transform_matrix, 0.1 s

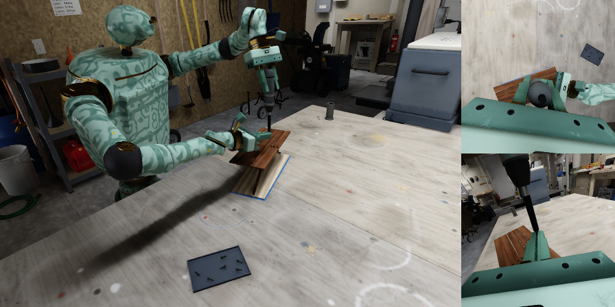R 608 6 188, 63 76 -17, 77 -64 0, 2. L 619 11 357, 32 -26 -91, -64 -77 0, 31. Base. Camera 782 -847 601, -30 82 -48, 95 31 -6
right matrix: 0.104 0.769 0.630 0.608 0.131 -0.639 0.758 0.006 0.986 0.003 -0.167 0.188; gripper: 0.002
left matrix: 0.704 -0.636 0.315 0.619 -0.580 -0.771 -0.262 0.011 0.410 0.002 -0.912 0.357; gripper: 0.031
base: 0.000 0.000 0.000

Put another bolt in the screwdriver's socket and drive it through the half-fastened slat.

right matrix: 0.098 0.769 0.631 0.608 0.125 -0.639 0.759 0.006 0.987 0.004 -0.159 0.190; gripper: 0.000
left matrix: 0.705 -0.637 0.313 0.618 -0.580 -0.771 -0.262 0.012 0.408 0.003 -0.913 0.353; gripper: 0.000
